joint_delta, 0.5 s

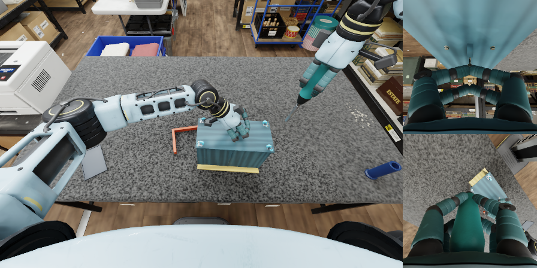R joints 99 63 -80 104 -81 106 88, 454 -290 1160, 1 1 -100, -70 71 0, 6, tips 22 -10 128, 19 12 129, -19 5 127, -19 -8 128. L joints 69 14 -86 86 -90 48 60, 438 -158 977, -4 -68 -73, 100 -7 0, 0, tips 19 6 109, 19 -6 109, -19 -6 109, -19 6 109. Torso joints 770. Base. Head 0 58. Camera 124 -2 1456, 53 0 -85, 0 -100 0

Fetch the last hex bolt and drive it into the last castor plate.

R501499501500501501501494t497520489i500467478m500474480r500528479 L505501497502498507506500t500497497i500505496m500506496r500495496 B500500500
